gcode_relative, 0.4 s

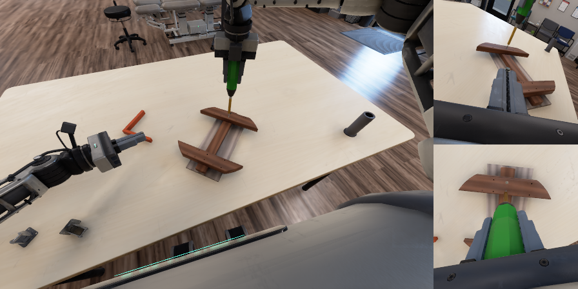R 540 -186 215, 0 1 -100, -36 -93 -1, 33. L 440 127 137, 36 -92 -14, -91 -38 16, 2. Base. Head -15 55. Camera 110 -19 501, 55 -15 -82, -26 -97 0

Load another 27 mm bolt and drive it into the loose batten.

T1 G91 G1 X0.0 Y-0.2 Z0.3 A0.0 B0.0 C0.0 S0.4
T2 G91 G1 X-11.0 Y-16.0 Z6.2 A-3.0 B-9.6 C-0.8 S0.0
